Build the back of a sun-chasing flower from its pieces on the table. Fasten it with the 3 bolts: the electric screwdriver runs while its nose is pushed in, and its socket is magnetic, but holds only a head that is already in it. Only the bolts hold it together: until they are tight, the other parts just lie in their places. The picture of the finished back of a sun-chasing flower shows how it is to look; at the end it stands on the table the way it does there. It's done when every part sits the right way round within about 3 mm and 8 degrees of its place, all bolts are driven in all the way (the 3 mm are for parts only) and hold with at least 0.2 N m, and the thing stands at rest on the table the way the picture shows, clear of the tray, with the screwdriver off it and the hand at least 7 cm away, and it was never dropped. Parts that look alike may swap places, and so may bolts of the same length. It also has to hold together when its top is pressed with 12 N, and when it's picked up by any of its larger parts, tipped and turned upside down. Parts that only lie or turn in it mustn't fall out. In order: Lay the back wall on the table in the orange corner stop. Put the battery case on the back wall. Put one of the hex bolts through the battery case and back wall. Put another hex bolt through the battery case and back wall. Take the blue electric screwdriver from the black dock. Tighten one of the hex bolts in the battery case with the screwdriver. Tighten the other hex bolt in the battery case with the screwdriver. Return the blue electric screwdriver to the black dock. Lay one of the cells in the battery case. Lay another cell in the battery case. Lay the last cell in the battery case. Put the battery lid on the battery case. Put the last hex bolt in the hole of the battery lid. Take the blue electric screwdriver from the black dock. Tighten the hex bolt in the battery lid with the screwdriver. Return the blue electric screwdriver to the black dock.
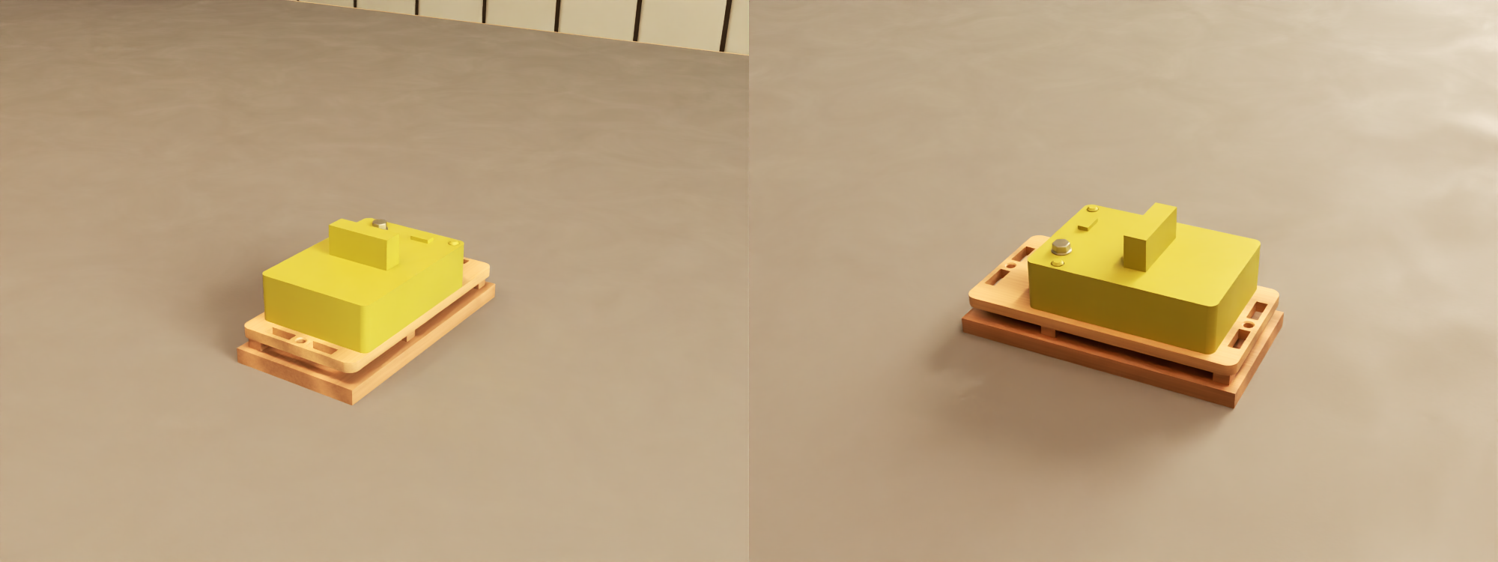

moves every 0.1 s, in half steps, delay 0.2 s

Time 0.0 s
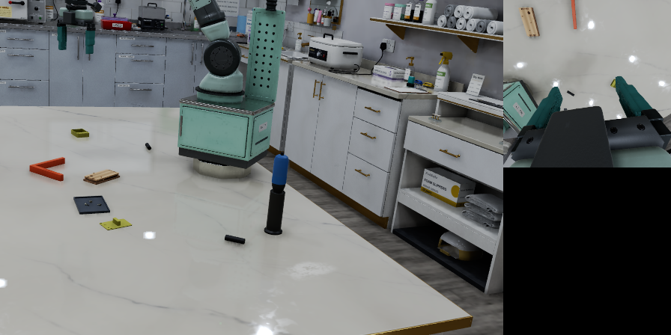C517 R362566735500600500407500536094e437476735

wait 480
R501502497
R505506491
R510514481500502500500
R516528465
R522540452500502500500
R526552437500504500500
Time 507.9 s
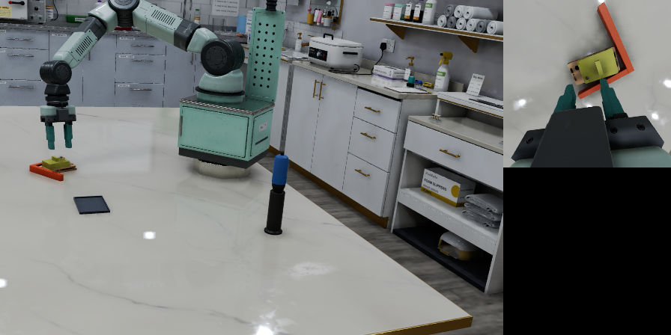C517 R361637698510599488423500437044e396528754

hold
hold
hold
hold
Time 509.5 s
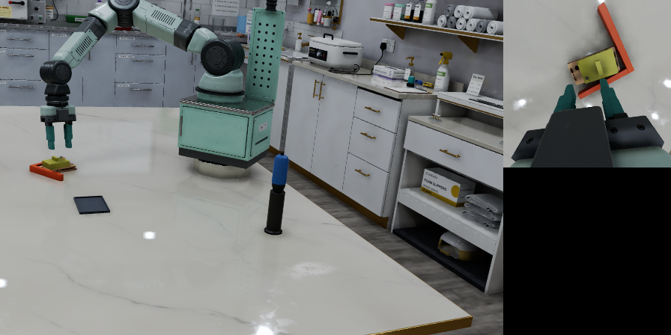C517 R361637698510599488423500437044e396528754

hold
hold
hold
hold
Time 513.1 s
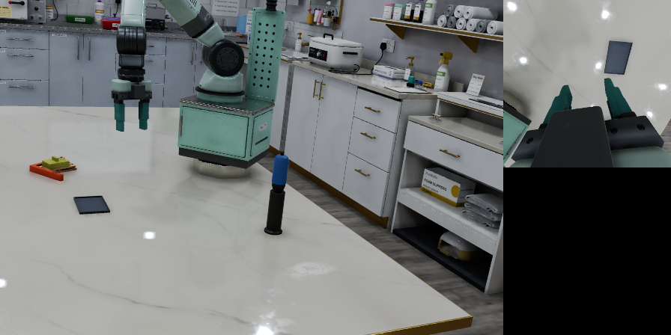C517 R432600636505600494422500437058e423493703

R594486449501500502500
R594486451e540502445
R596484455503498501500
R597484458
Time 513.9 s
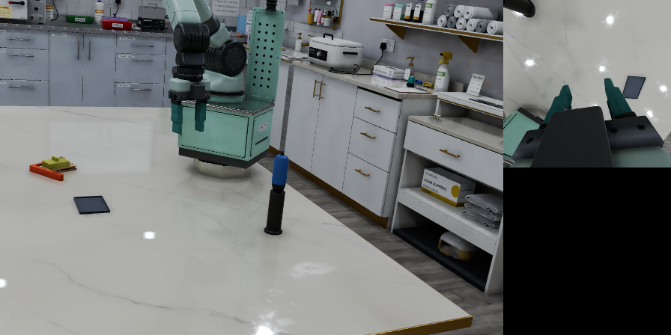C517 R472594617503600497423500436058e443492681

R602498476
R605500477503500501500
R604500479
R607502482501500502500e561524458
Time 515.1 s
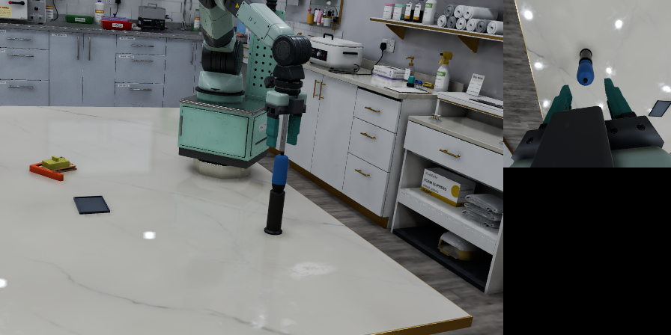C517 R527595607500600501423501437058e474503660

hold
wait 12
R500506500
R500518500
R500532500
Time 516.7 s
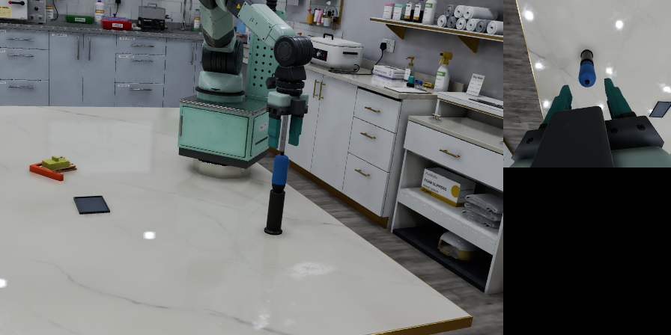C517 R527595607501600500423501437058e474503660

R500540500
R500542500
R500542500
R502540499
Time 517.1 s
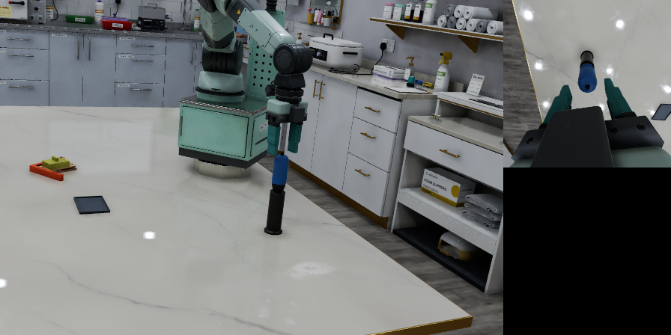C517 R527602607500600501423501437058e475507657

R502540499e500524485
R502540499
R500538500
R498532501
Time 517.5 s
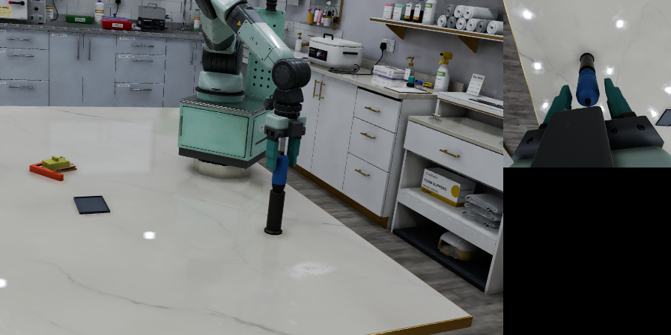C517 R528610607501600501423501437058e475511654

R498520501
R498510501
hold
R500500500
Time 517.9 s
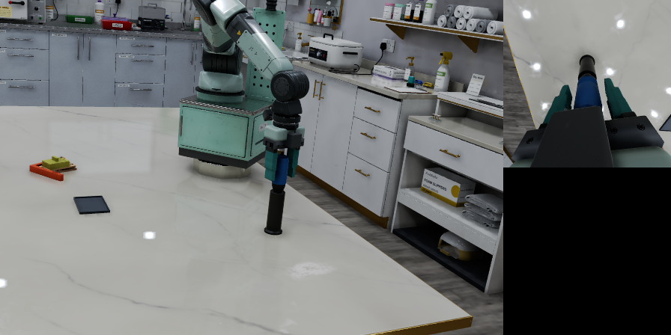C517 R527616607501600501423501437058e476514653

R500500500500500500460
R500500500500500500460
R500500500500500500460
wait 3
R500500500500500500460
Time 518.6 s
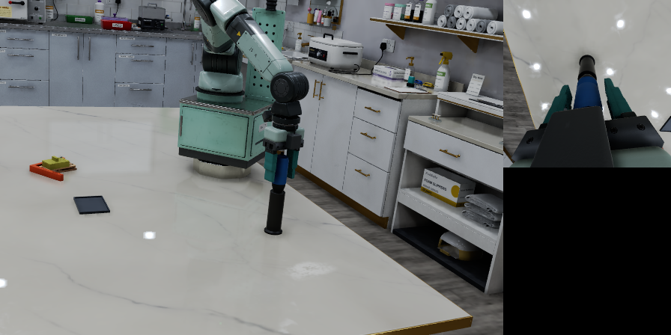C517 R527616607501600500423501437043e476514653

R500500500500500500490
R500500500500500500490
R500500500500500500490
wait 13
R500498500
R500494500
R501488502
R501472502
R500452500
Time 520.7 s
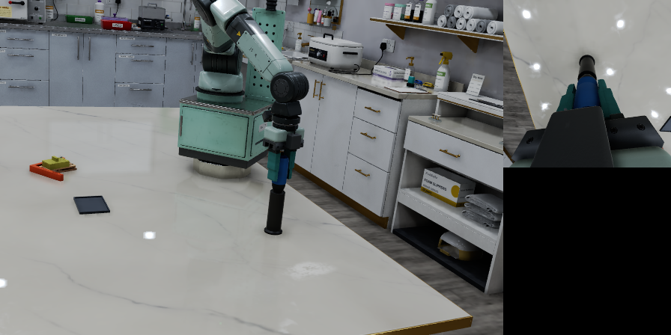C517 R527616607501600500423501437037e476514653

R499434498
R498418496
R497408499e489462526
R493400499
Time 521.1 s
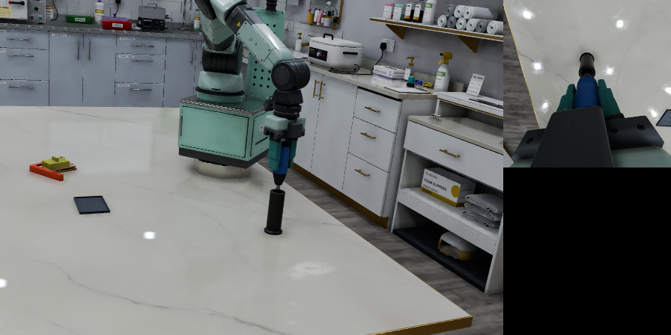C517 R527605607501600500423501437037e475507657

R481410501
R465428504
R443450504
R421466506
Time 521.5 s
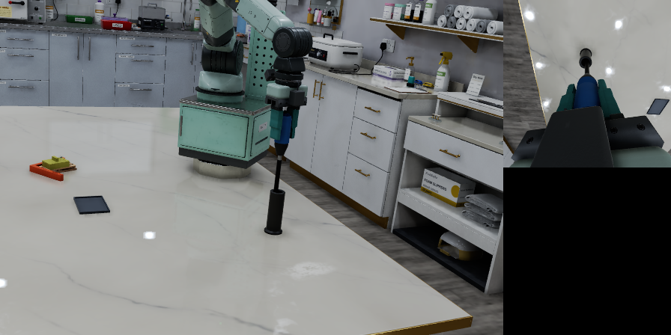C517 R525588607501600500423501437037e472500662

R408482514e443476536
R402490518
R397496522
R396498525
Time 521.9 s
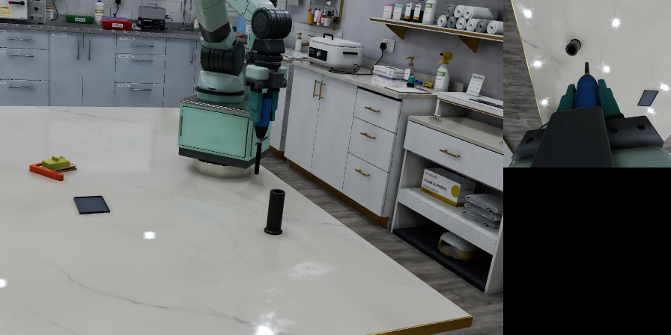C517 R507580609501600500423501437037e460493672

R397502529e447482545
R400502530
R402504531500502500500
R401504532
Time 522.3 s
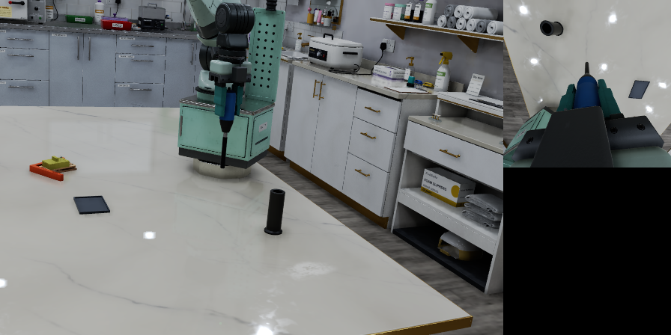C517 R485580615501600500423501437037e449488682

R402504531e457494543
R402506529501500502500
R401508534
R400508541
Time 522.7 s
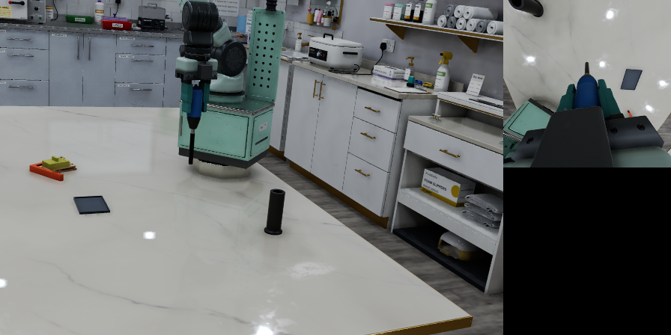C517 R464581621501600500422501437037e440487692

R400510547
R406510549e465500551
R409508548
R411508547
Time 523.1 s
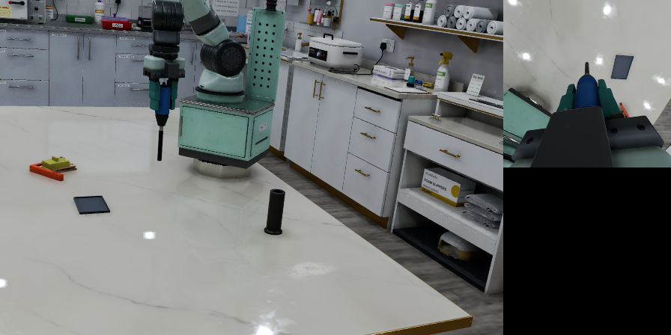C517 R443584630500600500422500437037e432486702

R409508548
R413510551500502500500
R409508557e471508551
R410504560
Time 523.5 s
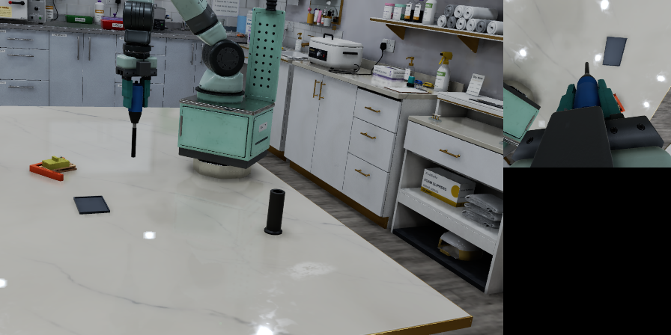C517 R424586640500600500422500437037e427486712

R413504561
R419508561
R420512563
R421514567
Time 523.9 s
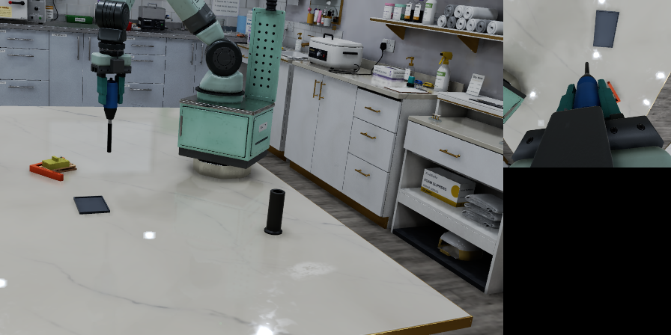C517 R408587651501600500422500438037e422488720

R423514570e477516550
R427512571
R426514573
R428516572
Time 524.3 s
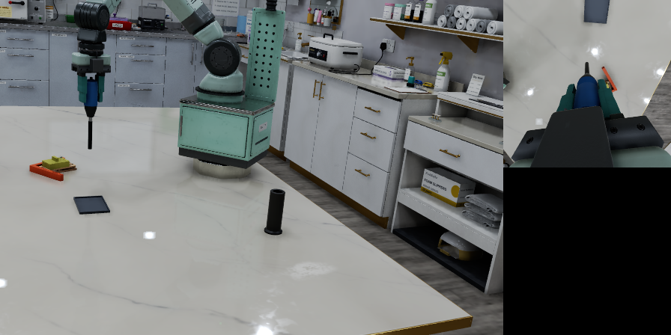C517 R389591667501600500422501438037e417491733

R426518573
R428520572e477528544
R435522569501502502500
R449520562
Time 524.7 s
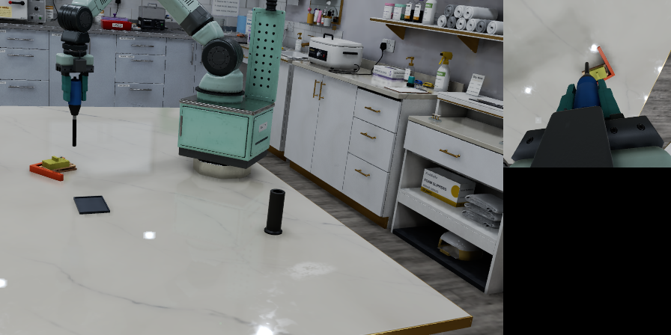C517 R373595682501600500422500438037e412496742

R466514544
R476508527
R489502511
hold
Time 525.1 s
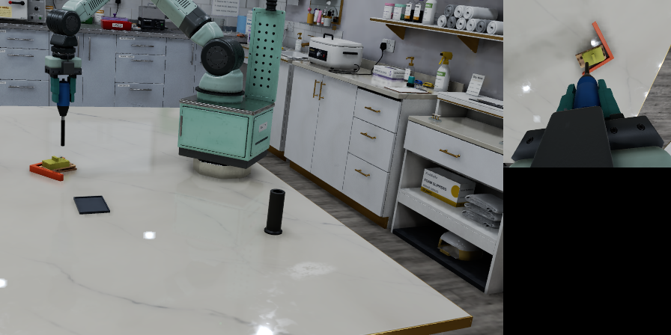C517 R364599694500600500421500439037e410500747

hold
hold
hold
hold
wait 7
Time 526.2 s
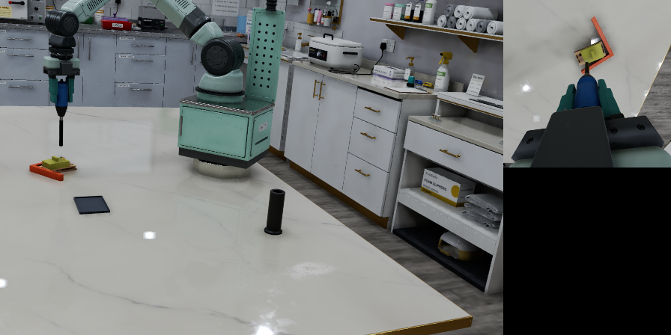C517 R363599695500600500421500439037e410500747

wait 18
R500500500
R500508500
R499516503
R499524503
R498526501
R500522500
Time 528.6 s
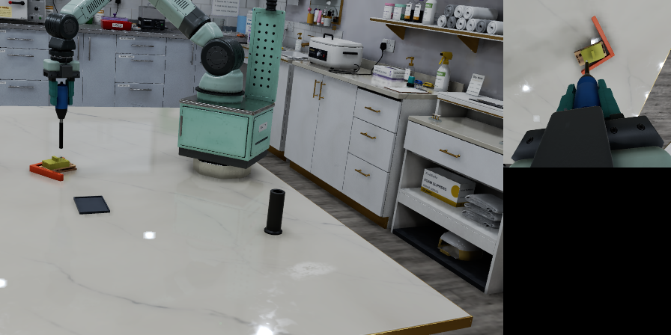C517 R362603695500600500421500439037e409501747

R500514500
R499510498
R499506498
hold
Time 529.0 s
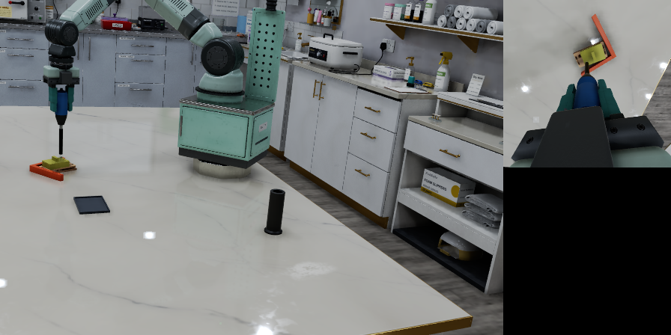C517 R362607695500600500421500439037e407503746

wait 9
R501500502
R504502505
R504502505
R503502501
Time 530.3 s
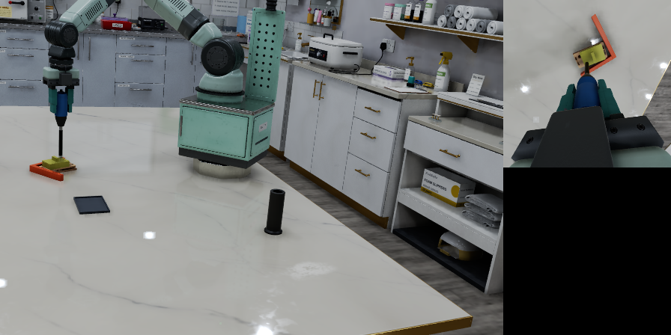C517 R362607695500600500421500439037e407503747

R500504500
R500504500
R498506501
R498508501
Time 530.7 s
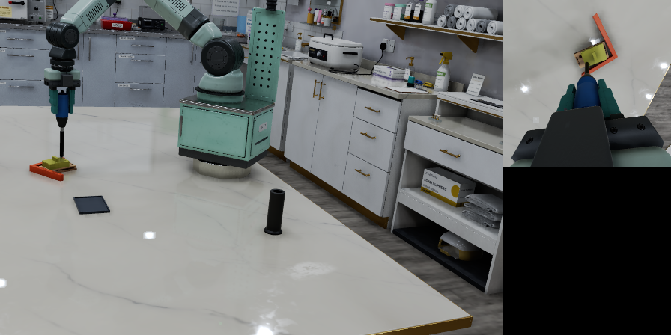C517 R363608695500600500421500439037e407504747

R500510500500500500500
R501510502
R501512502
R500512504
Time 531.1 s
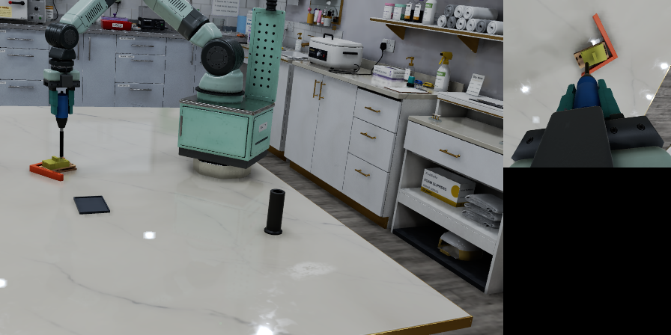C517 R363609695500600500421500439037e407504747

R502514504
R501514502e493512503
hold
R502512504
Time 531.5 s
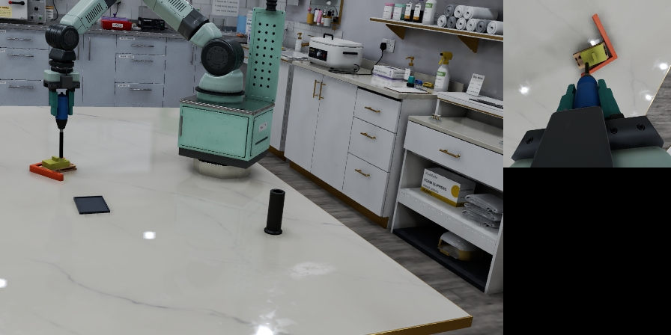C517 R363610695500600499421500439037e406505747

hold
hold
hold
R501512502
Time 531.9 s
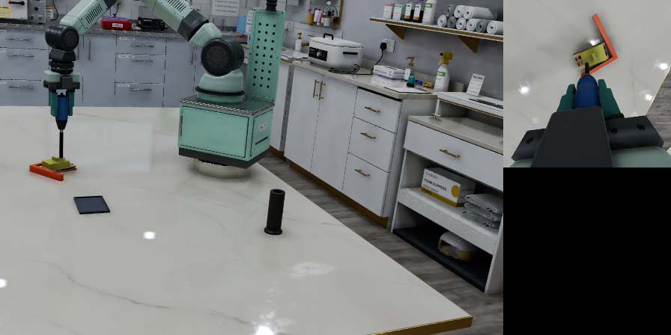C517 R363610695500600499421500439037e406505748

hold
R503512501
R503514501
hold
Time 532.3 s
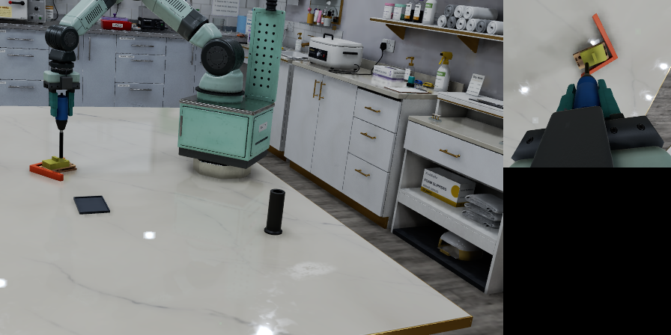C517 R363610695500600500421500439037e406505747

R503516503
hold
hold
hold
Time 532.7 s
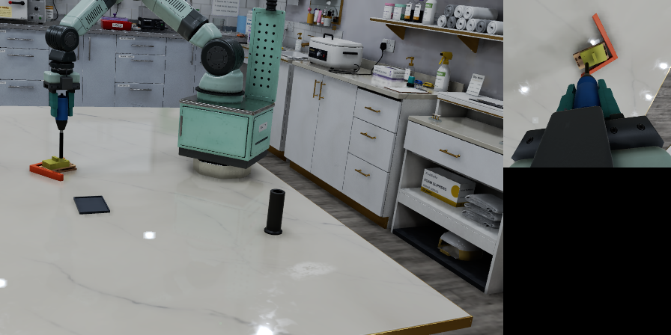C517 R363610695500600500421500439037e406505747

R502516504
hold
hold
R501516502
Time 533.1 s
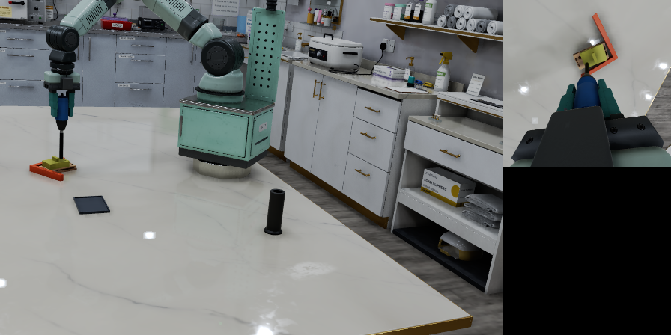C517 R363610695500600500421499439037e406505747

hold
hold
hold
hold
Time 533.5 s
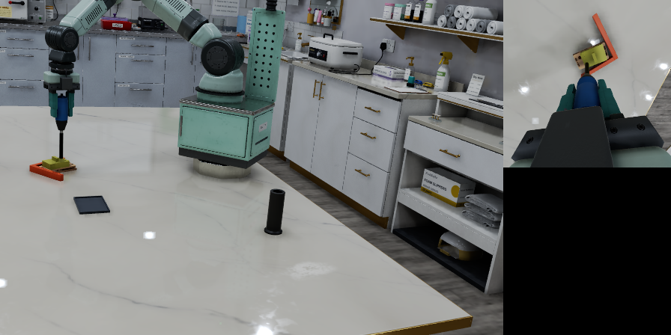C517 R363610695500600500422500438037e406506747

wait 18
R503512501
R502506499
R498504494505500496500
R491502489510500492500
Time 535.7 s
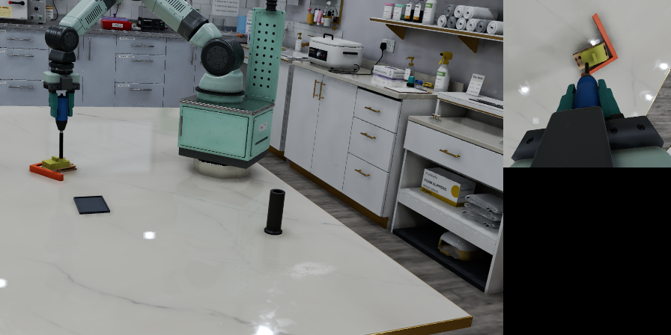C517 R363610695500600500421500439037e406506747

R487506484513500488500
R486510482513500488500
R486512482513500488500
R486510482513500488500
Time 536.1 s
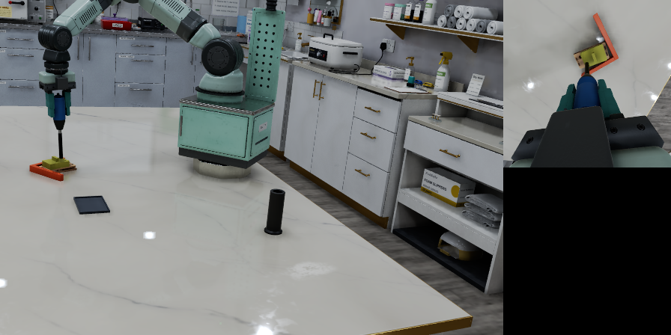C517 R360610693507600507421510439037e402510740

R485508484513502490500
R486510486511500491500
R486512486511500491500
R485512484513500490500
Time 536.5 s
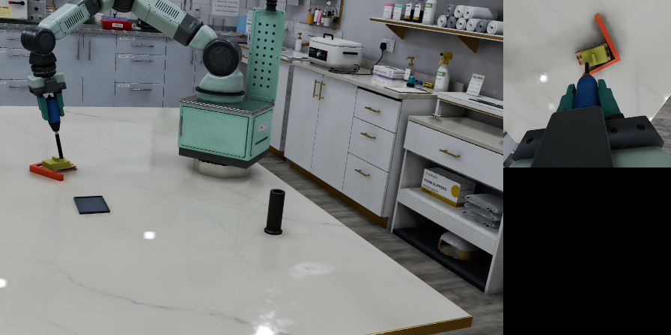C517 R358611689516597517423523440037e398518731

R485514484513500490500
R486516486513500490500
R488514486511500491500
R488516486511500491500
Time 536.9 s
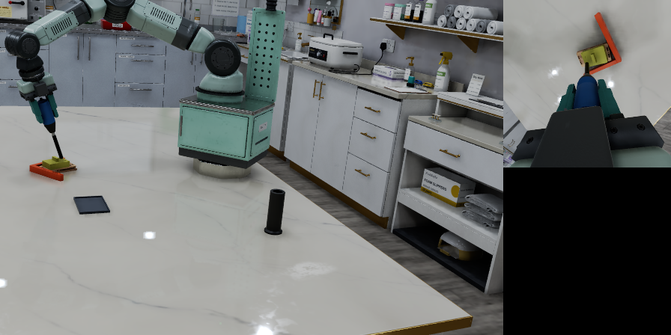C517 R355612686525593527426536444037e395527720

R492510490509500494500
R498500496504500498500
R500488500
R500482500
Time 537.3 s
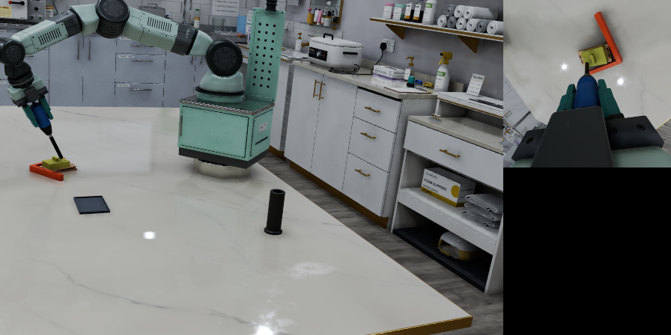C517 R352613683530589534428545447037e394534713

R497480499
hold
hold
hold
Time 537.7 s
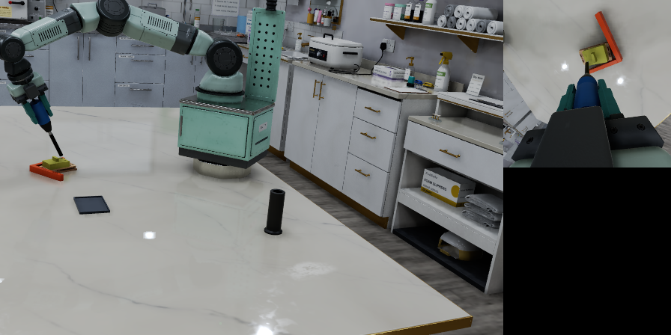C517 R352610683530589534428544447037e394533713

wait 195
R500496500
R500492500
R509484494
R521476489
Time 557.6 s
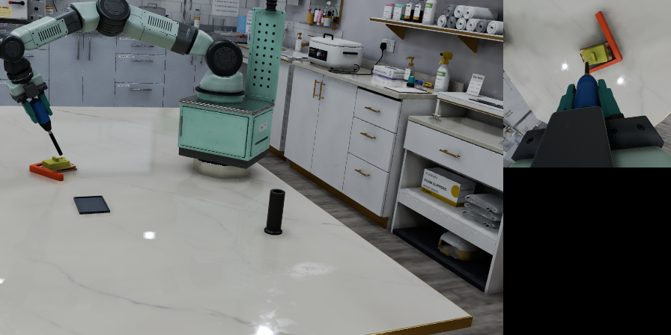C517 R352610683530589534428544447037e394533713

R544470480498498501500
R564466472496498502500e518440523
R582468467495500504500
R591472463495500504500
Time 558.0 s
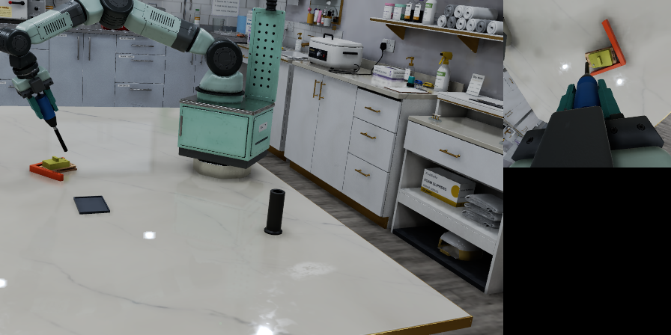C517 R359605680529590533428543446037e396527714

R597474458495500504500
R597476456494500502500
R595476457493500503500e530452501
R590476461493500505500
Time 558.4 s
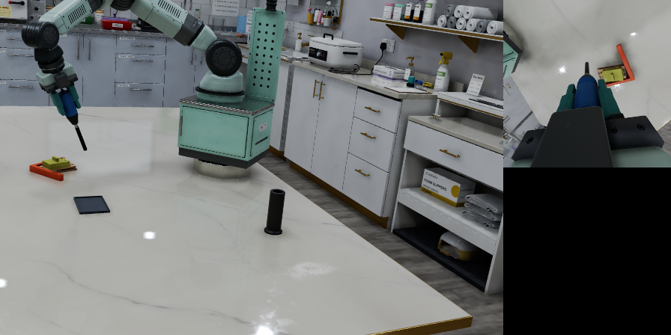C517 R378600672525592530427539444037e402513717

R591476459495500504500
R591476454495500504500
R591476454494500502500
R592476456495500504500e533468485
